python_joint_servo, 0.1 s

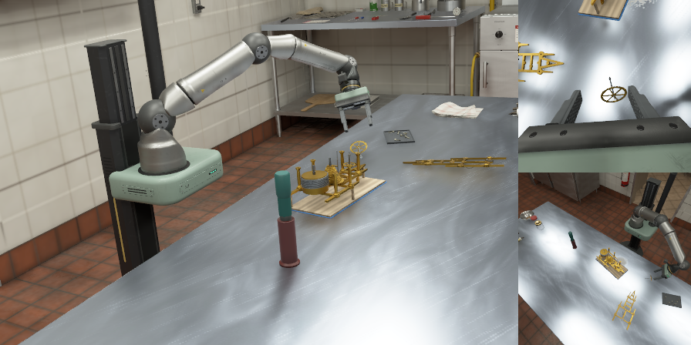R joints -51 58 11 57 -45 85 -36, 507 456 860, 37 -50 -78, -92 -34 -22, 72. Torso joints 430. Base. Camera 1374 -1505 1443, -52 79 -32, 85 52 -9
arm.servo_j([-0.885, 1.018, 0.195, 0.989, -0.789, 1.483, -0.626])
arm.gripper.move(0.072)
torso.move(0.430)
base.move(0.000, 0.000, 0.000)

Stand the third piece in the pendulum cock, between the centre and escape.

arm.servo_j([-0.934, 1.122, 0.198, 0.858, -0.823, 1.592, -0.807])
